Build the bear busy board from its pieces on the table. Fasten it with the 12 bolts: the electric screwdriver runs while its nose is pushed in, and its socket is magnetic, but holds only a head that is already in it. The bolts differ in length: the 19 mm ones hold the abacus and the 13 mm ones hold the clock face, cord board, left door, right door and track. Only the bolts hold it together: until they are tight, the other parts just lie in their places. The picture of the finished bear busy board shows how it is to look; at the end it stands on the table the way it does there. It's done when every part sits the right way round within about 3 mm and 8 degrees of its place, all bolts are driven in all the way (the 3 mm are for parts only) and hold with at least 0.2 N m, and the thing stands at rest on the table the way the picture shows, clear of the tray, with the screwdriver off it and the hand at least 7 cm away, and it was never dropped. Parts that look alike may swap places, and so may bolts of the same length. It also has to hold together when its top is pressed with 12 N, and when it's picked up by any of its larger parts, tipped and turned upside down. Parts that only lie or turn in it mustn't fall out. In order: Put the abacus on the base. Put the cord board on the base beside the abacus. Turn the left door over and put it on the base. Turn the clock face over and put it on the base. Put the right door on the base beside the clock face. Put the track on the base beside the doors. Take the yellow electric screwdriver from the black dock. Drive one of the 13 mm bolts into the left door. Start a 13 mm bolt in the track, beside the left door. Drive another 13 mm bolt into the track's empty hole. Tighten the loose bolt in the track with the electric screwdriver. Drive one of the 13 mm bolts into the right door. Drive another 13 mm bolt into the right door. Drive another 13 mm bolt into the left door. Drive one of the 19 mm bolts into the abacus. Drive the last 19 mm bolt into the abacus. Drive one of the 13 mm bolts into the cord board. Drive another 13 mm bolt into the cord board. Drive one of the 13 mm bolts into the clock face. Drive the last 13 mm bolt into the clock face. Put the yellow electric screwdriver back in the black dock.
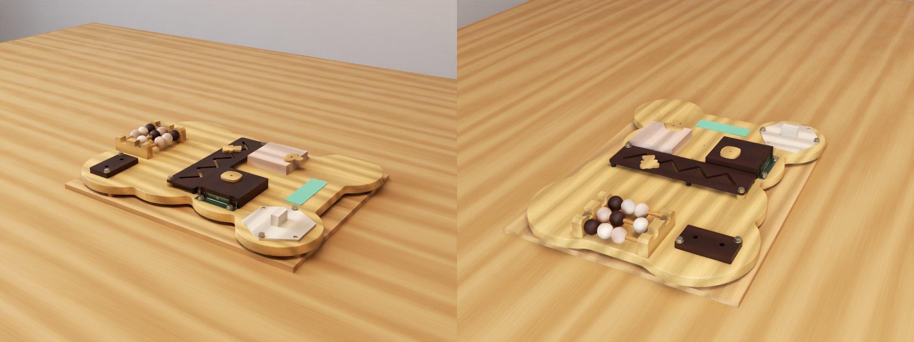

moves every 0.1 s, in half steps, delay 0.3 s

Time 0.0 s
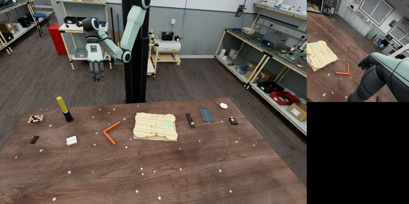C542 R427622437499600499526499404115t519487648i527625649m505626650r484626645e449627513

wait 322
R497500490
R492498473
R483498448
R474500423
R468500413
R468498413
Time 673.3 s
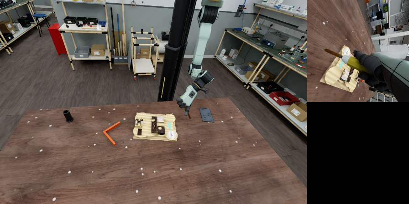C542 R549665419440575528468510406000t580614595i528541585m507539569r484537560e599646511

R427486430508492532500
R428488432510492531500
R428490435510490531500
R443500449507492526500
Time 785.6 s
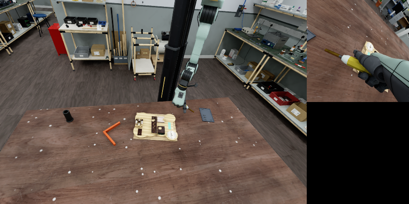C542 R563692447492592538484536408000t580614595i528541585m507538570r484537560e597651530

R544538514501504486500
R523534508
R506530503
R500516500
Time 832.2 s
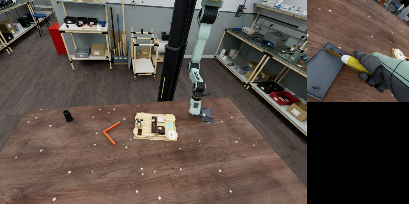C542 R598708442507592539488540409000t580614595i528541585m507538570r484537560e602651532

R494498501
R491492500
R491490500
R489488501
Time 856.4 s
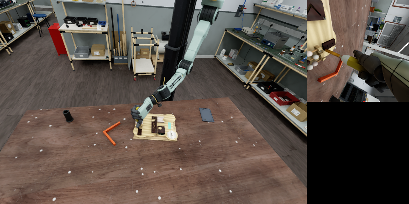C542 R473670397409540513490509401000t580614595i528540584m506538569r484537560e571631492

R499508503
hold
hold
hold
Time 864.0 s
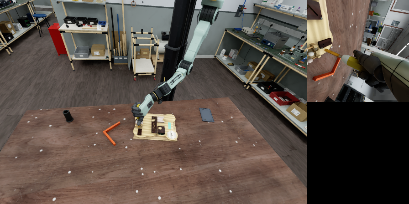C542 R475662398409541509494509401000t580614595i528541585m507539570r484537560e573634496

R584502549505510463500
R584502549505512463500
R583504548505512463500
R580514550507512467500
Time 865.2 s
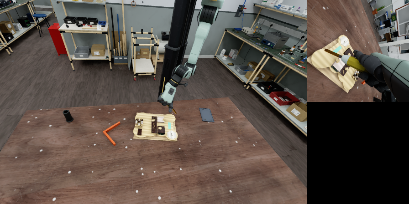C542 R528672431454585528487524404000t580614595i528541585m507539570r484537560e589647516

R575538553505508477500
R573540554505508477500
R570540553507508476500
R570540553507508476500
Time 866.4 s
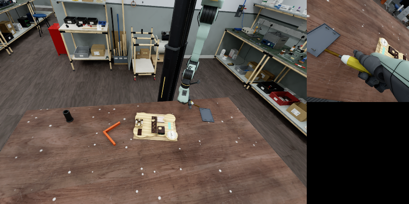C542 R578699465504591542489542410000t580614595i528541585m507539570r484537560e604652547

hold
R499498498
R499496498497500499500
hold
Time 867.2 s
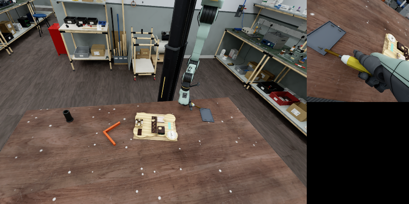C542 R580705467507590542489543410000t580614595i528541585m507539570r484537560e605652549

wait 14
R503500501
R504504500
R507506501
R510508501
R512508500
R509506500
R507506501
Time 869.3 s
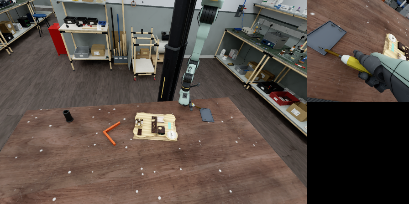C542 R582707467507590542489543410000t580614595i528541585m507539570r484537560e605652550

R507504501
R507502501
hold
R504500500
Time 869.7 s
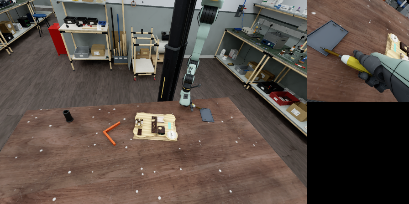C542 R584708467507590542489543410000t580614595i528541584m507539570r484537560e606652551

R507500501
hold
hold
R502498499
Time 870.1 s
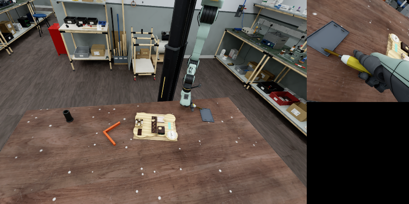C542 R585709467508590542489543410000t580614595i528541584m507539570r484537560e606652551

hold
R500500500
hold
hold
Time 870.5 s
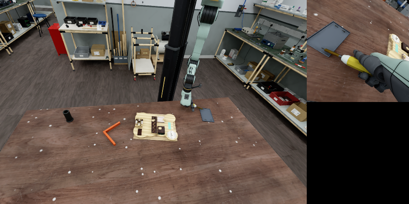C542 R585709467508590542489543410000t580614595i528541584m507539570r484537560e606652551

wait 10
R502498499
R504498500
R510498501
R513500502
R514500501500502500500
R516498500
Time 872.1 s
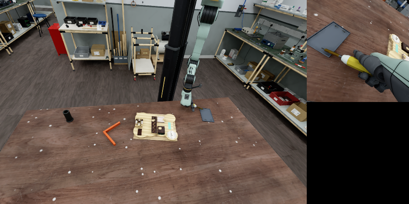C542 R586709467508590542489543410000t580614595i528541584m507539570r484537560e606652552

R516498500
R520500498
R521500497
R520498498
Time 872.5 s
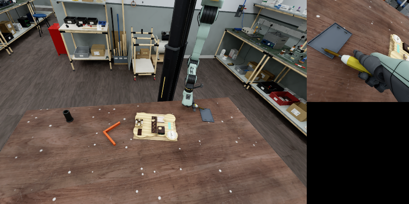C542 R590709468508590542488543410000t580614595i528541584m507539570r484537560e606652553

R520498498
R518500499
R516500500
R513500499
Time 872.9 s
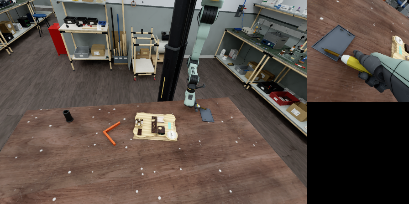C542 R594709467508590542488543410000t580614595i528541584m507539570r484537560e605652554

R513500499
R511498499
R507498501
hold
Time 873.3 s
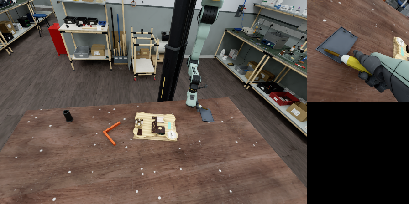C542 R597709467508590542489543410000t580614595i528541584m507539570r484537560e605652554

R503498501
hold
hold
hold
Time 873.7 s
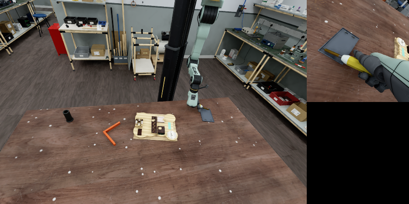C542 R599709467508590542488543410000t580614595i528541584m507539570r484537560e605652554

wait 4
R502498499
R503498501
R504496503
hold
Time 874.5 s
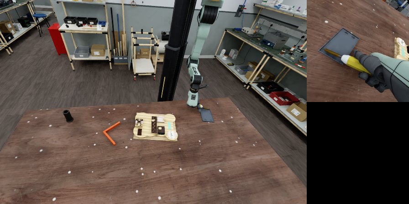C542 R599709467508590542488543410000t580614595i528541584m507539570r484537560e605652554

R501496502
hold
hold
R502500499498500501500
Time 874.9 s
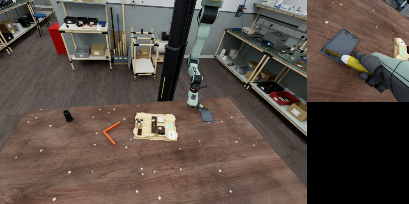C542 R599708467508590542488543410000t580614595i528541585m507539570r484537560e605652555

hold
R498500501500500500500
R496500500
R493496499
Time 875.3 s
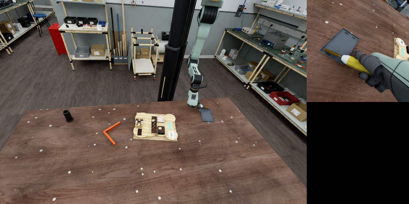C542 R599708467508591542488542410000t580614595i528541585m506539570r484537560e605652555

R488490500
R488486500
R488486500
R488490500
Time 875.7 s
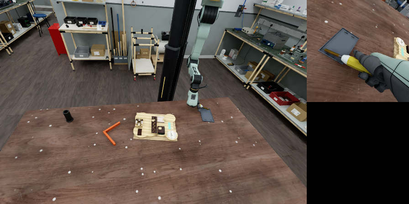C542 R598708467508590542488543410000t580614595i528541585m506539570r484537560e605652555

R490492499
R493494499
hold
hold
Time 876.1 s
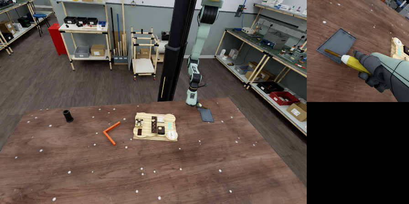C542 R596706467508590542488543410000t580614595i528541585m506539570r484537560e605652554

hold
hold
hold
hold
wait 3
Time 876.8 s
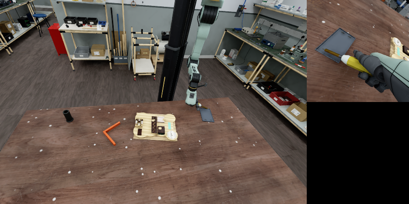C542 R595705467508590542488543410000t580614595i528541585m506539570r484537560e605652554

hold
hold
hold
hold
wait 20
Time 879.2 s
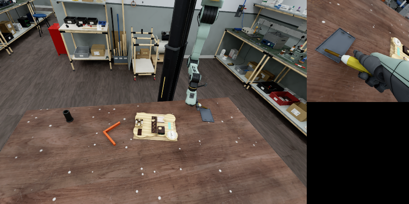C542 R595705467508590542488543410000t580614595i528541585m506539570r484537560e605652554

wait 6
R500490500
R499474498
R484462488498500501500
R460462469498498505500
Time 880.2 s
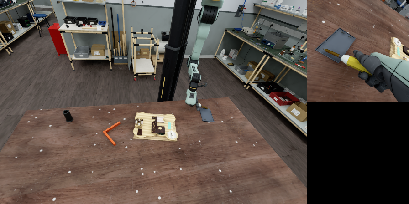C542 R595705467508590542488543411000t580614595i528541585m506539570r484537560e605652554

R442462452499496510500
R431462445498496513500
R426462445496496514500
R424464446496494514500
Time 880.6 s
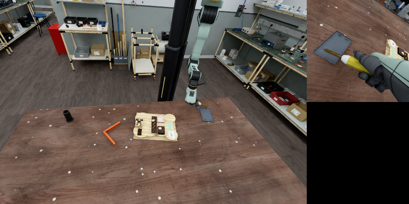C542 R589698463504591541487542410000t580614595i528541585m507539570r484537560e604652546

R426466445496494514500
R428466444496496514500
R428464444497496515500
R429464446495494516500
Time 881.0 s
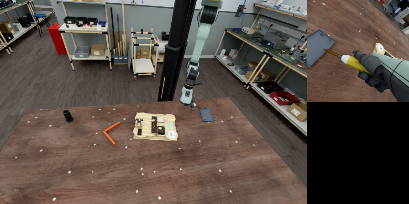C542 R572690450494592540487539409000t580614595i528541585m507539570r484537560e599651531

R429464446494494515500
R425464443496494514500
R423466442496496514500
R424466441494496515500
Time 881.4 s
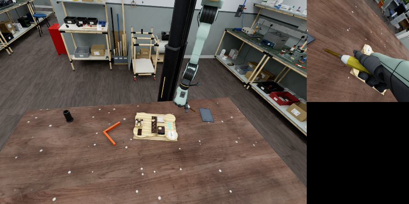C542 R555683438482591537486535407000t580614595i528541585m507539570r484537560e593648518

R425466443494494517500
R425468443494492522500
R426472445494492526500
R428474448492492532500
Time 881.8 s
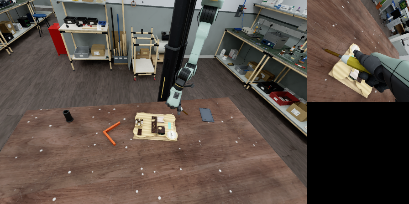C542 R537675425471589535485532406000t580614595i528541585m507539570r484537560e585642505

R428474448492490536500
R428472448492490536500
R429474450494490535500
R428476453494490535500
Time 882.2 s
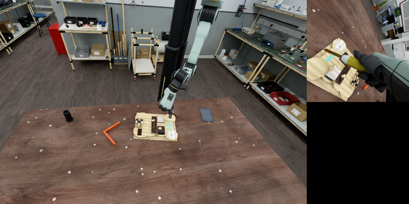C542 R519669413451582530485526405000t580614595i528541585m507539570r484537560e581637497

R427478451492490536500
R427478451492490536500
R427478451492488536500
R428480448492488534500
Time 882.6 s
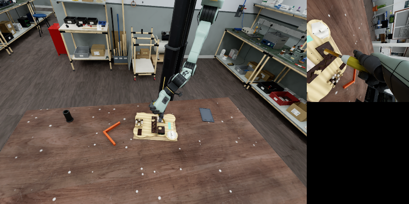C542 R501663401429566524485519403000t580614595i528541585m507539570r484537560e578633491

R436488455493490529500
R456504470495492521500
R477520483497494511500
R493528492497496504500
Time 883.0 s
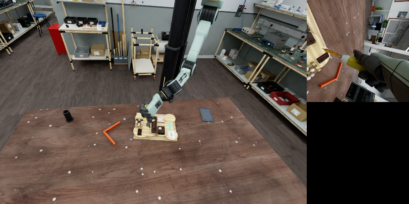C542 R484658390412545517487512402000t580614595i528541584m507539570r484537560e573627485

R501526497
hold
R503502501
hold
